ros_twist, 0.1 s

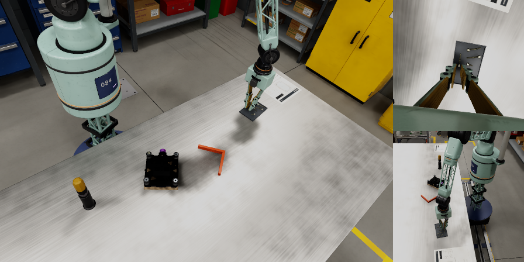R 697 462 32, 0 0 -100, 98 -20 0, 15. Base. Camera 876 -629 1011, -26 59 -76, 86 50 9

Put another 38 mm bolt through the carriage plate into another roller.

twist: {linear: {x: 0.000, y: 0.000, z: -0.019}, angular: {x: 0.00, y: 0.00, z: 0.00}}
gripper: {position: 0.015}
cmd_vel: {linear: {x: 0.000, y: 0.000}, angular: {z: 0.00}}
